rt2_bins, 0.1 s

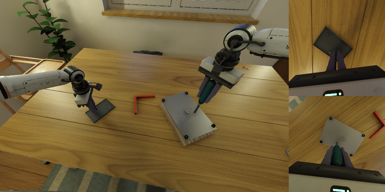R 496 -250 952, 0 0 -100, 76 65 0, 31. L 520 304 787, 0 0 -100, -99 -11 0, 6. Base. Camera 148 3 1358, 65 2 -76, 4 -100 0

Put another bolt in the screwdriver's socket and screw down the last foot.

0 128 128 128 128 128 128 254 128 126 126 128 128 128 242 128 128 128
